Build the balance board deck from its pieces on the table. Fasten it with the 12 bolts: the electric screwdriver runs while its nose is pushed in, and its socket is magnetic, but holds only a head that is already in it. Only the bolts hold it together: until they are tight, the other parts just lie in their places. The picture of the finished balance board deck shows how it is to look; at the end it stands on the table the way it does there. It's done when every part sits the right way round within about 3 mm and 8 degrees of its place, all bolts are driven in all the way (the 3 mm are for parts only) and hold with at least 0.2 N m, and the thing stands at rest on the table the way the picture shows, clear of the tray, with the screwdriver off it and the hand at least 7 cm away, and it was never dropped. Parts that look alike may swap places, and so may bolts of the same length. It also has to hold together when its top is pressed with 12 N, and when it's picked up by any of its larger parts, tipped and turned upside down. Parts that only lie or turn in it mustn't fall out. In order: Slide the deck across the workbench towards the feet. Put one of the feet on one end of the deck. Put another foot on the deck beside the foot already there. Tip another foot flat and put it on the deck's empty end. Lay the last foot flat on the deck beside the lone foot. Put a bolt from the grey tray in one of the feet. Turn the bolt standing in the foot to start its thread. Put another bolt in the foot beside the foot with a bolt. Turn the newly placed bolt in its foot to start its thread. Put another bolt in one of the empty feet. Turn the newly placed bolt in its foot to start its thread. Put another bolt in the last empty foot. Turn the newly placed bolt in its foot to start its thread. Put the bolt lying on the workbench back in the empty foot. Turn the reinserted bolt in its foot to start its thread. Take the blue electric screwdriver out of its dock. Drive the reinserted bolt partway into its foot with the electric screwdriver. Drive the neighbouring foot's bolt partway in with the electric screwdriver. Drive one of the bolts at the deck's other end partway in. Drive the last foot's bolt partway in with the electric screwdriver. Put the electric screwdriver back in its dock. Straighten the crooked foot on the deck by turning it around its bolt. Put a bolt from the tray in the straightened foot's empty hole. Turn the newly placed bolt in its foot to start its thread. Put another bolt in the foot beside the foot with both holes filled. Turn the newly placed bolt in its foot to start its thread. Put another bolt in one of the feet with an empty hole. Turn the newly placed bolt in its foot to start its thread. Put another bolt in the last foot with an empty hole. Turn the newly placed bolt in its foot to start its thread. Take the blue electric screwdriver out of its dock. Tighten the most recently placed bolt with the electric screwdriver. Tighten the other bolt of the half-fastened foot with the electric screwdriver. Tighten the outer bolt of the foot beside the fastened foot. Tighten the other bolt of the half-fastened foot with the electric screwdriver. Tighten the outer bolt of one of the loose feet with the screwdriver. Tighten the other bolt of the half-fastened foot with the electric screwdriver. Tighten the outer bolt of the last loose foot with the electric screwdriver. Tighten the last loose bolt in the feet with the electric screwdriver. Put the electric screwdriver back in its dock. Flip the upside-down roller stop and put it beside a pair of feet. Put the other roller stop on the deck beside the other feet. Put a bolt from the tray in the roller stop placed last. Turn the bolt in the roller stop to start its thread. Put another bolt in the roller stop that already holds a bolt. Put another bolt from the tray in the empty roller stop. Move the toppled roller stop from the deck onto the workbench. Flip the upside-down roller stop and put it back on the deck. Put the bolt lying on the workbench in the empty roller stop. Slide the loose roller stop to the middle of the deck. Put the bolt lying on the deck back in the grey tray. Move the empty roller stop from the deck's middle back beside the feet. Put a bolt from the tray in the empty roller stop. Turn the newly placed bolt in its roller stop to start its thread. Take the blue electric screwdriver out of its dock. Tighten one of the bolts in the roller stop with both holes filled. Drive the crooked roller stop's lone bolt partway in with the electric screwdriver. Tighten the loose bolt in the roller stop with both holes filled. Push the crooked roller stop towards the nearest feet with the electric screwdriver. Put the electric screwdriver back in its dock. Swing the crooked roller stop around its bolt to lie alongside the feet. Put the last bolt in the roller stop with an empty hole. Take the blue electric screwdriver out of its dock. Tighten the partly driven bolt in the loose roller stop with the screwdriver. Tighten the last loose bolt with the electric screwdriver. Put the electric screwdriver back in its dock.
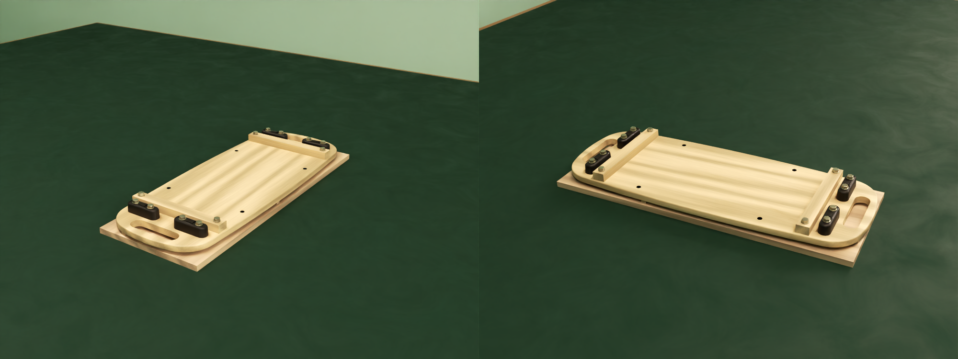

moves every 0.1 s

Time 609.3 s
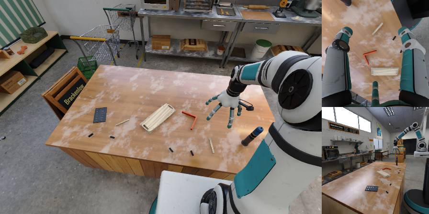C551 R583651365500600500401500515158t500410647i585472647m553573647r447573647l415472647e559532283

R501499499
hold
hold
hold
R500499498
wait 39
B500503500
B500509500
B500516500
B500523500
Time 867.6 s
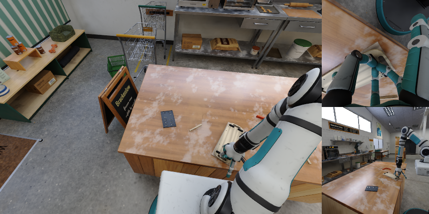C551 R602716325496600503416495554003t500492632i606465634m505507632r493509633l395466636e589554304

hold
Rl498499498
Rl501500501
Rt500499500m500501500r500501500l502501502
hold
Rt500499500m501501500r499501500
Rt500498500m501501500r499501500
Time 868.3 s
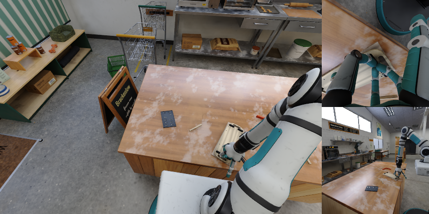C551 R602716325496600503416495554005t500491632i606466635m506508632r493510633l393466635e589554304

Rt500497500m502502500r498502500
Rt500496500i502499498m502503500r498502500l498499498
Ri504498497m502503500r499501500l496498496
Ri505498496l496498496
Rt500499501i504499496
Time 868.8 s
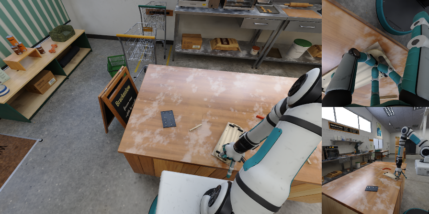C551 R602716325496600503416495554011t500487632i609464632m508511632r491512633l393465635e589554304

hold
R501500501t500500501i502499498r501499500l494498495
Rt500504500m498497500r503497500
Rt500505500r503496500
Rt500505500i503499497m497496501r503496500
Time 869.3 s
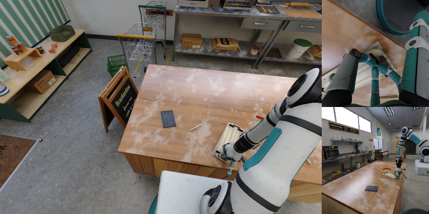C551 R602716326496600503416495554007t500489633i610464631m507510632r493509633l390464631e589554305

Rt500505500m497496500r503496500
Rt500501500m499500500r504495501
Rt500502498m499499498r502499498
Ri501500499l500501500
Ri500501500m499498498l501501501
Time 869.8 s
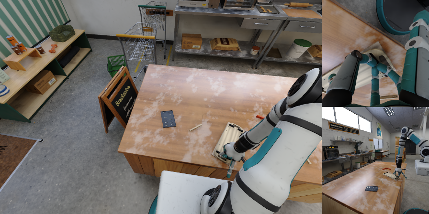C551 R602716326496600503416495554003t500491633i610464632m506509633r495507633l389464631e589554304

Ri499501501r500500499
Rm499499500
Rl499499499
hold
Rr501499499
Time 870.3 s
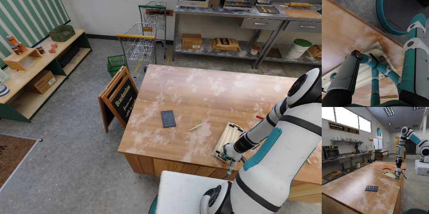C551 R602716326496600503416495554003t500491633i607465634m506509633r494508633l392465633e589554305

hold
hold
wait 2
R499499499l501500500
R499500499500514500500
R499500499499535501500
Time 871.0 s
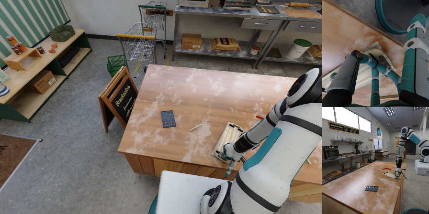C551 R602716326496600504420495560003t500491633i607466634m506509633r494508633l393465635e589554305

R499500499498548502500m500498500
R499499499498552502500
R500499499498552502500
R500500500498551502500m500498499
R500500500498551502500
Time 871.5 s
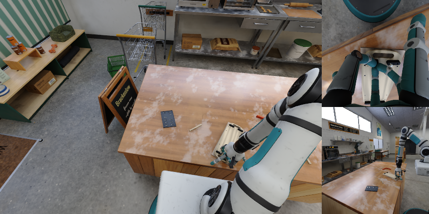C551 R602716326496600504501496600003t500491633i607466634m506508633r494508633l396466637e589554305

R500499499498552501500
R500499499497553501500
R499500499498553502500
R499500499498552502500
R500500499498551502500
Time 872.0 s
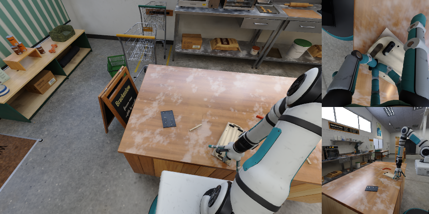C551 R601716326496600503584502554003t500491632i607466634m507508633r494508633l396466637e589554305

R500500499498551502500
R500499499498552501500
R499499499498553501500m499499500
R499500500498553502500
R500500500498553502500
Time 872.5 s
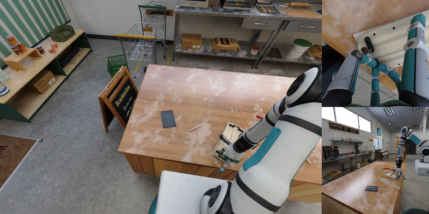C551 R601716326496600503595504470003t500491632i607466635m507508633r494508633l396466637e589554305

R500500500498553502500
R500500499498553502500
R500500499498552501500
R500500500498552501500
R500499500498553502500
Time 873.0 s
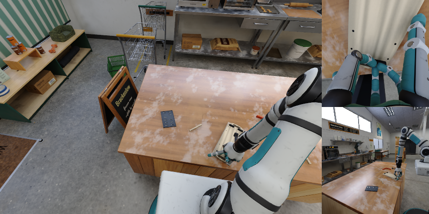C551 R601716326496600503528504404003t500491632i607466635m507508633r494508633l396466637e589554305

R500499500498553502500r501498498
R500500500498553502500
R500500500498543501500t500501500i501500499m499500500r501499499l497499498
R500499499499522500500t500501500i501500500m500500501r501500500l499500500
R500498499500497500500t500499500m500501500r500501500
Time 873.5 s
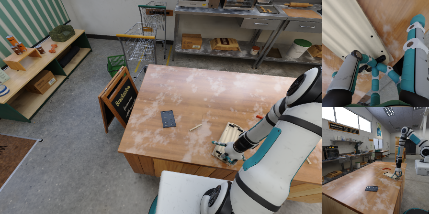C551 R601716326496600503442500418003t500491633i606466635m507508633r494508633l395465636e589554305

R500498499501473499500m501501500r499501500l501500501
R500496499502457499500t500498499i500499500
R500494499502450499500i498500502m502501500r499501500
R500493499502449498500t500495500i498500502m503504500r497504500
R499492499502449498500t500492501i503499498m504507500r495506500l495499496
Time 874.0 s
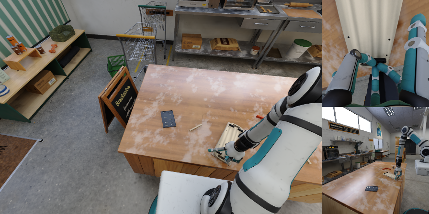C551 R602714326496600503503503400007t500489632i607465635m508509633r493509633l396465637e588552304

R499492499502450499500t500497500i505498495m501502500r499502499l493499494
R500493499502450499500t500498500m501502500r499502500
R500495500502449499500i505499496m499500500l495499495
R499496501502449498500
R499497501502449498500l497499498
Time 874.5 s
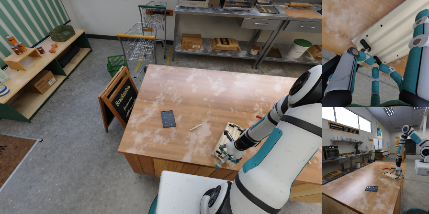C551 R601711327496600502588504453017t500484633i612464630m510514633r491513633l389464631e586550302

R499498500502450498500
R499498501502450499500
R499497501501449499500
R499497501501449498500
R499498501501449498500
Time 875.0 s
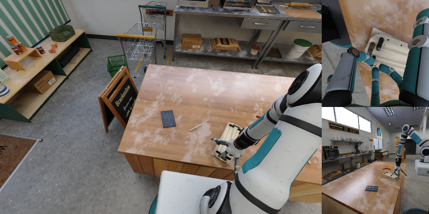C551 R601710327497600502593502536017t500484633i613464629m510514633r490513633l387464629e585549302

R499498501501450498500
R499498501501450499500
R498498501501449499500
R498498501501449499500
R499498500500450499500
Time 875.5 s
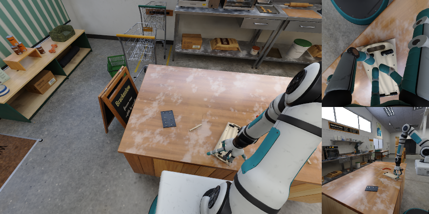C551 R600709328498600502515498599017t500484633i613464629m510514633r490513633l387464629e583549302

R499498500500450499500
R499498501501449499500
R499498501501449499500
R500498501500449499500
R499498501500449499500
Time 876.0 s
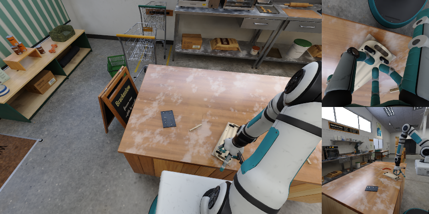C551 R600708329499600501428499569017t500484633i613464629m510514633r490513633l387464629e582549302

R499498501500452499500
R499499500500457499500
R499499500500466499500
R499498500500477500500
R500498500500487500500
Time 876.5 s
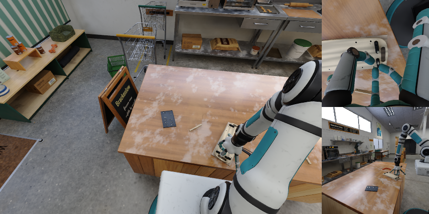C551 R599708330500600500400500506017t500484633i613464629m510514633r490513633l387464629e581548303

hold
hold
hold
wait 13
Rm500499500
R502502495501515501500
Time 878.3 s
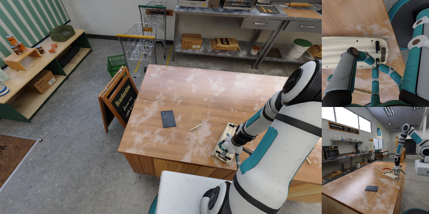C551 R599708330500600500400500501017t500484633i613464629m510514633r490513633l387464629e581548303

R504506491502534502500
R505509488501543503500
R505509489501544504500
R504509492501532503500
R502509495500516501500
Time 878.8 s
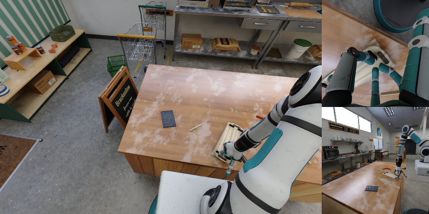C551 R601712326496600504423495564016t500484633i613464629m510513633r490513633l387464629e587551302

R500506498500506500500
R500502499500501500500
R500499499
hold
hold
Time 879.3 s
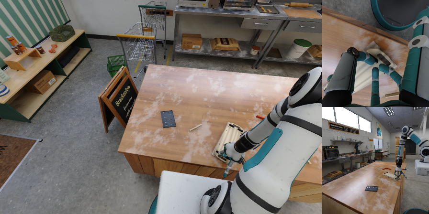C551 R602714325496600504426495567016t500484633i613464629m510513633r490513633l387464629e588552303

hold
R500501500
R500503500
R500504500
R500503499
R500502499
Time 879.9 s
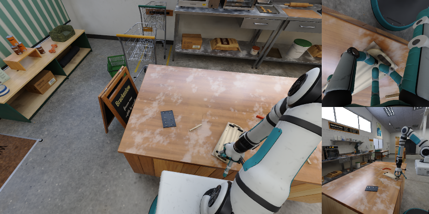C551 R602715326496600503426495567016t500484633i613464629m510513633r490513633l387464629e589554304

hold
hold
Rt500502500m499499500r501498500
Rt500505500m497496500r503496500
Rt500505500r503495500
Rt500505500m497496500r503495500
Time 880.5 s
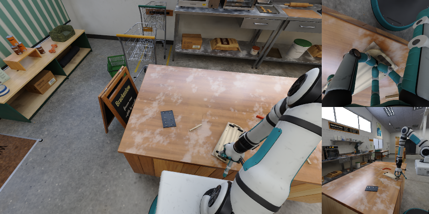C551 R602716326496600504426495567008t500488633i613464629m507510633r493510633l387464629e589554304

Rt500505500m497496500r503495500
Rt500505500m497496500r504495500
R500499499t500500499m499500499r505494501
Rt500501498i499500501m498498497r502499497l502500502
Ri498500502l504501503
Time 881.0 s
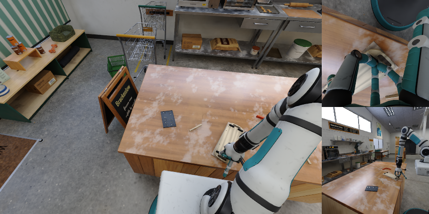C551 R602716326496600504426495567001t500491632i612464630m506508633r496505634l388464630e589554304

Rt500503499i497501503m498498498r500501497
Rr501500499l503501502
Rt500502500i498501502l503501503
hold
hold
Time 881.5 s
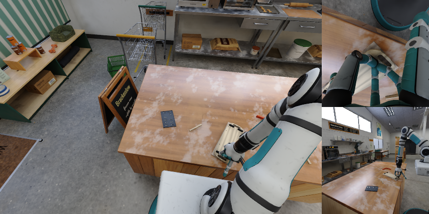C551 R602716326496600504426495567001t500492633i609465632m506509633r495506633l392465634e589554304

Rt500501499r501500499
Rt500500499m500499500l499500499
Rt500499500m500501500r500501500
Rr499501500
Rt500499500m501501500
Rt500498500m501501500r499501500
Rt500496500m502503500r498503500
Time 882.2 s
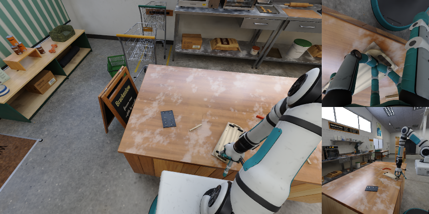C551 R602716326496600504426495567005t500490632i609465633m506510633r494507633l392465634e589554304

Rt500495500m503503500r497504500
Ri502499498m502502500r497504500l498499498
Rr499503500l497499497
Ri503499497l496499497
Rl497499497
R499499498t500502500i503499497m499499500r502499500l498499498
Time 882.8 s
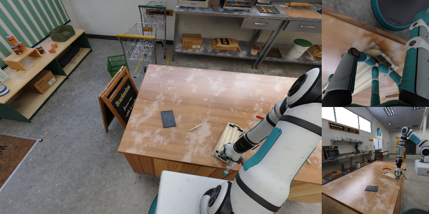C551 R602716326496600504426495567013t500485632i610464632m508512632r492511633l388464630e589554304

Rt500505500m497496500r503496500
Rr503496500
Rt500505500m497496500r503495500
Rt500505500m497496499r504495500
Rt500500499m496495500r505495501
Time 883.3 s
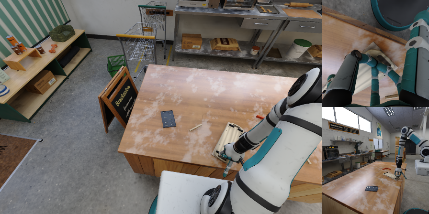C551 R601716325496600504426495567004t500490633i611464631m507509633r494507634l388464629e589554304

Rt500501499i502499498m498499499r502499498
Rt500501498i500500499m499499498l503501503
Ri499500501l504501504
Rl505502504
hold
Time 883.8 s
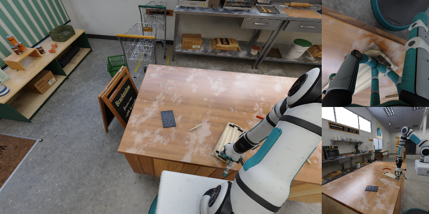C551 R601716325496600504426495567002t500491632i609465633m506508633r495506633l390464632e589554304

Rt500501500l501501501
Rl501500501
Ri499500500
hold
Rt500501499
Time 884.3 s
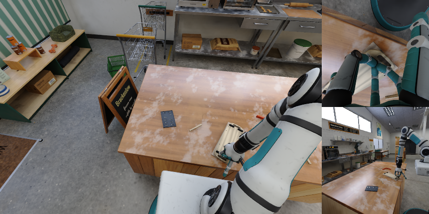C551 R601716325496600504426495567002t500491633i608465633m506508633r495506633l394465635e589554304

Ri498501502
R500499501
R501499502500502500500
R501500502499517500500
R501500500498537501500
